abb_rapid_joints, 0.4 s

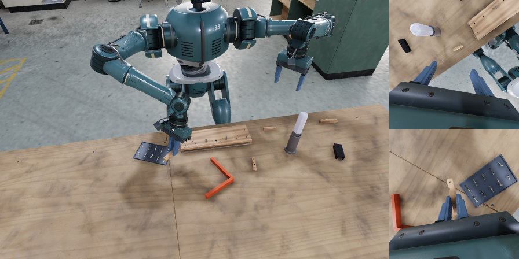R joints 103 31 -120 101 -99 74 120, 495 -182 77, 21 -23 -95, -75 -66 0, 12. L joints 106 65 -85 113 -75 105 1, 391 291 261, 0 0 -100, -77 -64 0, 80. Torso joints 328. Base. Camera 1138 -185 819, -70 10 -70, 16 99 -2
T_ROB_R: MoveAbsJ [103.5,31.0,-120.2,101.1,-99.4,73.6,120.2], vmax, fine, tool0;
T_ROB_R: g_MoveTo 12.3;
T_ROB_L: MoveAbsJ [106.0,64.6,-84.8,113.0,-75.5,105.5,0.6], vmax, fine, tool0;
T_ROB_L: g_MoveTo 79.6;
Set_torso [327.6];
Set_base [0.0,0.0,0.0];

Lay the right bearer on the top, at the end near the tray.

T_ROB_R: MoveAbsJ [103.5,31.1,-120.2,101.1,-99.4,73.6,120.1], vmax, fine, tool0;
T_ROB_R: g_MoveTo 0.0;
T_ROB_L: MoveAbsJ [106.0,64.5,-84.8,113.0,-75.5,105.5,0.7], vmax, fine, tool0;
Set_base [0.0,24.1,0.0];
